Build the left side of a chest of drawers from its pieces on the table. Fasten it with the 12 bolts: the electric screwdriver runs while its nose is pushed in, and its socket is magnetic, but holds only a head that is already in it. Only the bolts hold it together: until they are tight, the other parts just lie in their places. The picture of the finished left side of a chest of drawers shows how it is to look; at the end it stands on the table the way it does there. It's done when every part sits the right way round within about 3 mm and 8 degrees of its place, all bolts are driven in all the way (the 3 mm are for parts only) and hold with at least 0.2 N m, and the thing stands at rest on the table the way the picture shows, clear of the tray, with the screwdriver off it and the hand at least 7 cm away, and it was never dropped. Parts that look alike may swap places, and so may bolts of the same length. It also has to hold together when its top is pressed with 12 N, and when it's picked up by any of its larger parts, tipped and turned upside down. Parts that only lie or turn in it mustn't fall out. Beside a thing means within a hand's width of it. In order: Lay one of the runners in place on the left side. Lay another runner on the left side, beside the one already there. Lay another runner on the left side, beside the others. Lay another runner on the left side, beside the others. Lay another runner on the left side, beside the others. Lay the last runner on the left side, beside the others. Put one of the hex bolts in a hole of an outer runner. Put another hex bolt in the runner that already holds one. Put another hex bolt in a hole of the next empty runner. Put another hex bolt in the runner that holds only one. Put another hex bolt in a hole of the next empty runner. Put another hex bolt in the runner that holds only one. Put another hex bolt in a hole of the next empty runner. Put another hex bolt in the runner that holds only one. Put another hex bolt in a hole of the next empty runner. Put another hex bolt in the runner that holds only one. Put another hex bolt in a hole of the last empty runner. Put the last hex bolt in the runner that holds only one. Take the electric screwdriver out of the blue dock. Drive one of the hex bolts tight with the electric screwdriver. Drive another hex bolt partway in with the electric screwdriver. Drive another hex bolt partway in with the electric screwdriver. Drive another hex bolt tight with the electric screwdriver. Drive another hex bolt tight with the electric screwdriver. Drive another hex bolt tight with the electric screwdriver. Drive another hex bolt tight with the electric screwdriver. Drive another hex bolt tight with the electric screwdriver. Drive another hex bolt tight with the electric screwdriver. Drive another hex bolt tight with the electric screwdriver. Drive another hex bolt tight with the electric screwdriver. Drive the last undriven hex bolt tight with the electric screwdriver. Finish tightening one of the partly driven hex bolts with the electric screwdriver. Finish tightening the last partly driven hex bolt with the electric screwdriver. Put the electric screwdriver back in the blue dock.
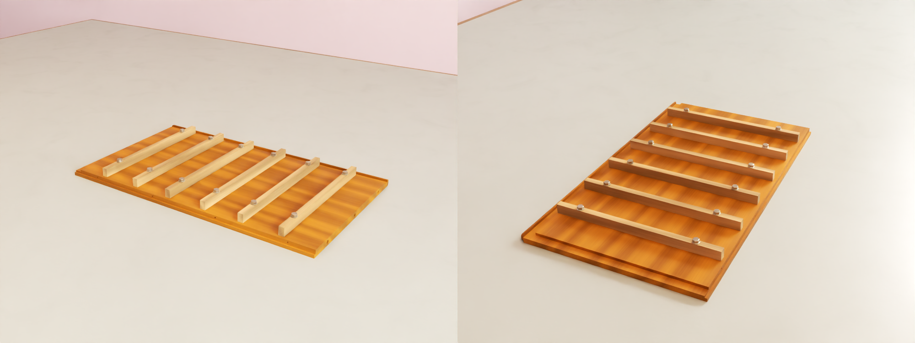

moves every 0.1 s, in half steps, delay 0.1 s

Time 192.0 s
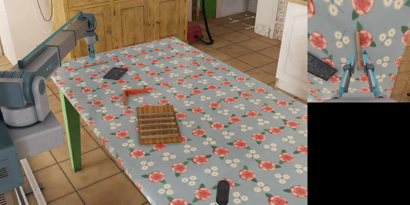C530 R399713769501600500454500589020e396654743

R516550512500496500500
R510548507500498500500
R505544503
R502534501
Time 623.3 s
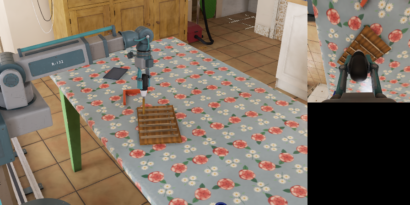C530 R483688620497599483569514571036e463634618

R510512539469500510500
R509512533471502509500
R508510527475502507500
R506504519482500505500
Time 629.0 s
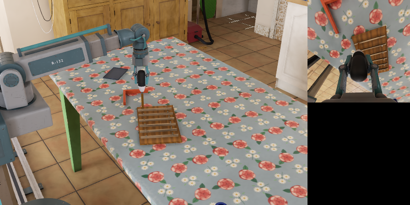C530 R480686625500600499597500476036e458631615

R500500500500430500500
R500500500500392500500
R500500500502374501500
R501500498503368500500
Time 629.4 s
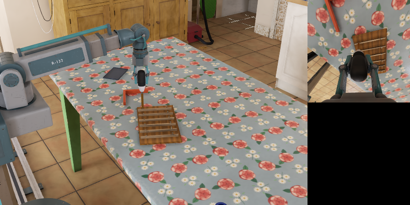C530 R480686626500600499600500499036e457631615

R501500498500370500500
R500500500500400500500
R500500500500442500500
hold
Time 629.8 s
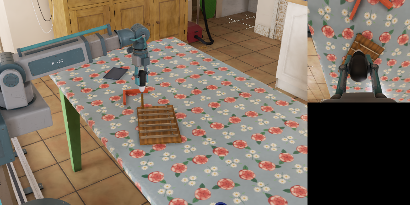C530 R480686626500600500576500565036e458631615

hold
hold
hold
hold
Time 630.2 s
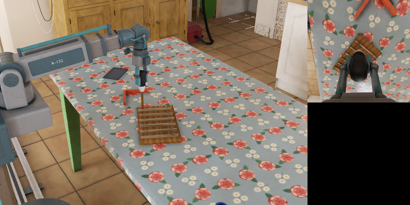C530 R480686626500600500569500572036e458631615

hold
R502498501
R503498500
hold
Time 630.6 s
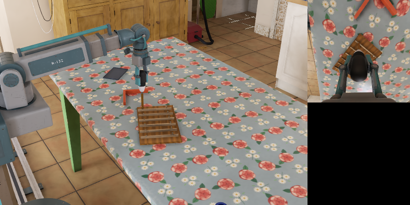C530 R480686626500600500569500572036e458631615

hold
R501500498
hold
hold
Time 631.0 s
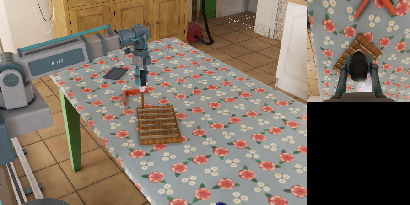C530 R481686626500600500569500572036e458631615

R500504500
R500506500
R500508500
R500510500
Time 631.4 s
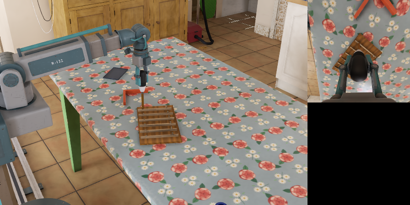C530 R481686625500600500569500572036e458631615

hold
hold
R500506500
hold
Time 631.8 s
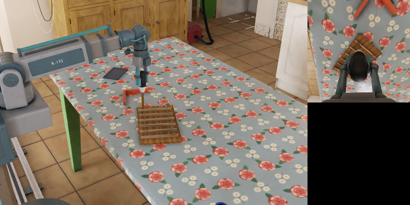C530 R481687625500600500569500572036e458632615

R500506500
hold
R500506500
hold
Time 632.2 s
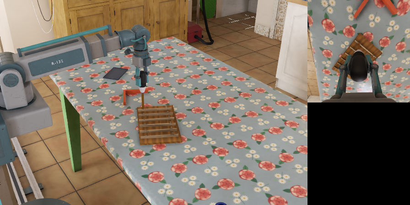C530 R481687625500600500569500572036e458632615

R500506500
hold
R500506500
hold
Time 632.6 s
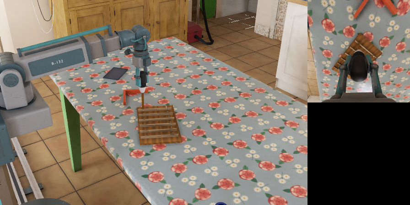C530 R481687625500600500569500572036e458632615

R500506500
hold
hold
R498506499
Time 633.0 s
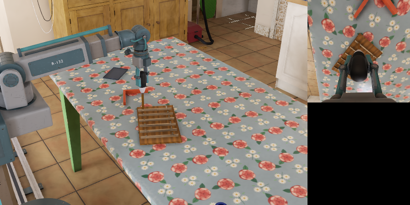C530 R481687625500600500569500572036e458632615

hold
R500506500
R500506500
hold
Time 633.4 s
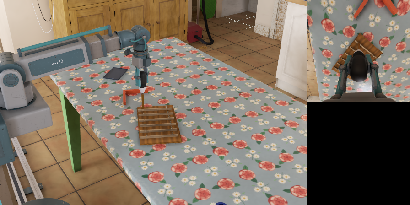C530 R481687625500600500569500572036e458632614

hold
R500506500
hold
hold
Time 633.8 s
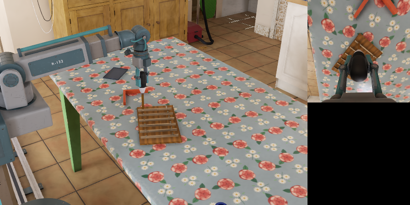C530 R481687625500600500569500572036e458633614

hold
hold
hold
hold
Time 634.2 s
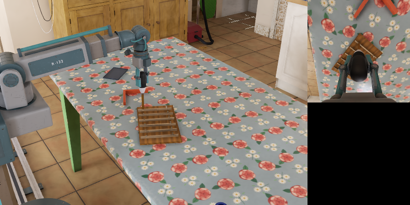C530 R481687625500600500569500572036e458633614

hold
hold
hold
hold
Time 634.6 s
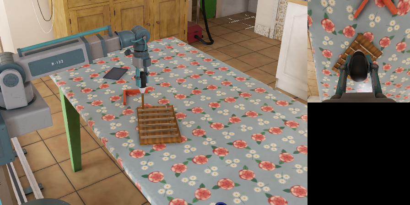C530 R481687625500600500569500572036e458633614

hold
hold
hold
hold
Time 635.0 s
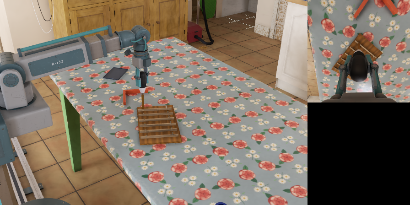C530 R481688625500600500569500572036e458633614

hold
hold
hold
hold
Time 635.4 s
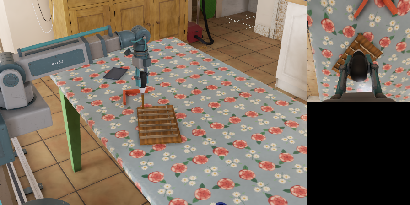C530 R481688625500600500569500572036e458633614

hold
hold
hold
hold
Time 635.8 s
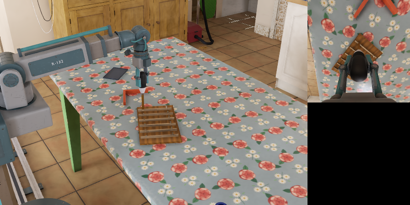C530 R481688625500600500569500572036e458633614

hold
hold
hold
hold
R498506499
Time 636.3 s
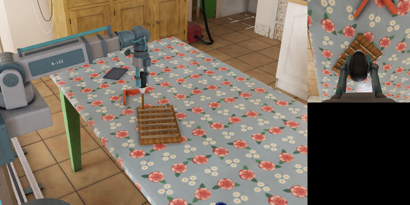C530 R481688625500600500569500572036e458633614

R498508499
R500510500
R499512502
R500512500
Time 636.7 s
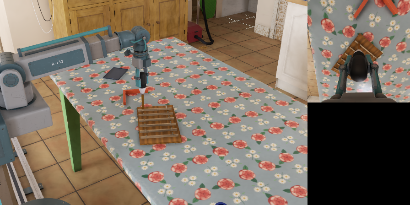C530 R481688625500600500569500572036e458633614

R500512500
R500514500
R500516500
R502518501
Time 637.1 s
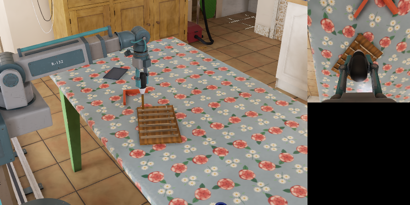C530 R481688625501600500569500572036e458633614

R502520501
R502522501
R502524501
hold
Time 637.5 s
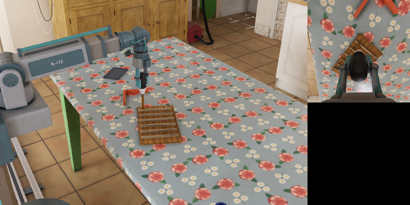C530 R481689625500600500569500572036e458634615

hold
hold
hold
R502500501
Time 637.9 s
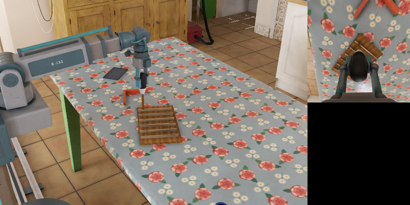C530 R481689625500600500568500573036e459634615

hold
hold
hold
hold
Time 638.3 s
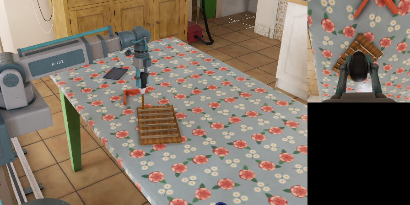C530 R481688625500600500569500572036e459633615

hold
hold
hold
hold
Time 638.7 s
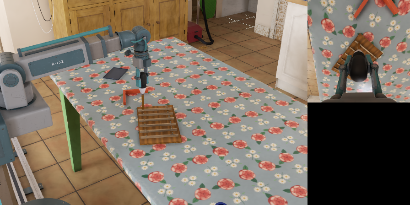C530 R481688625500600500569500572036e459633615

hold
hold
hold
hold
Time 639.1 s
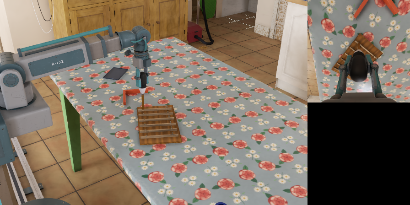C530 R481688625500600500569500572036e459633615

hold
hold
hold
hold
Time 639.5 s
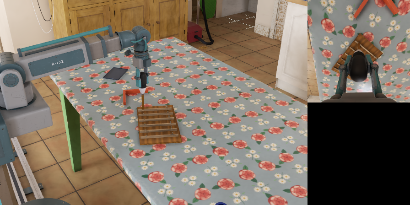C530 R481688625500600500569500572036e459633615

hold
hold
hold
hold
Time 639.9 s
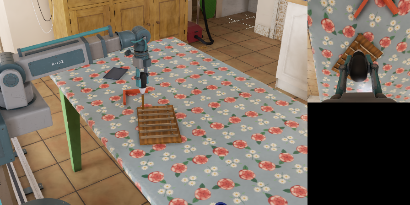C530 R481688625500600500569500572036e459633615

hold
hold
hold
hold
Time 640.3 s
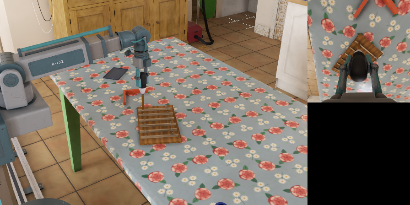C530 R481688625500600500569500572036e459633615

hold
hold
hold
hold
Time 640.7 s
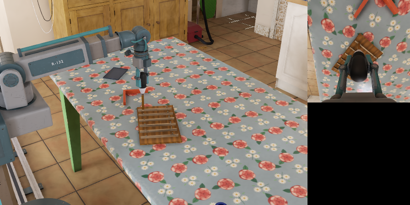C530 R481688625500600500569500572036e459633615

hold
hold
hold
hold
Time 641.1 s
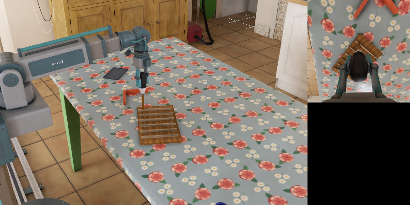C530 R481688625500600500569500572036e459633615

hold
hold
hold
hold
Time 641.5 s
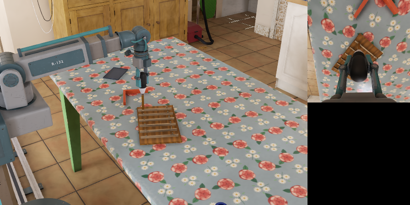C530 R481688625500600500569500572036e459633615

hold
hold
hold
hold
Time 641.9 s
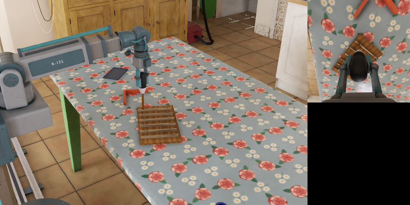C530 R481688625500600500569500572036e459633615

hold
hold
hold
hold
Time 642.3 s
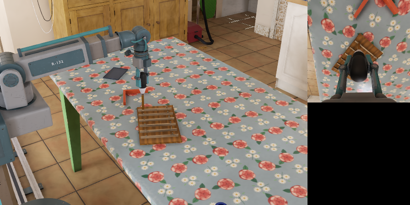C530 R481688625500600500569500572036e459633615

hold
hold
hold
hold
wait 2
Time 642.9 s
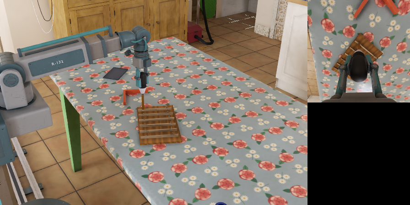C530 R481688625500600500569500572036e459633615

hold
hold
hold
hold
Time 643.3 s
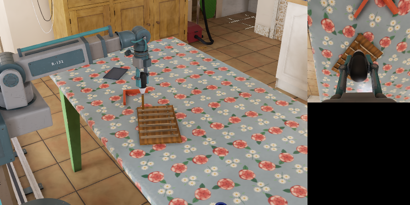C530 R481688625500600500569500572036e459633615

hold
hold
hold
hold
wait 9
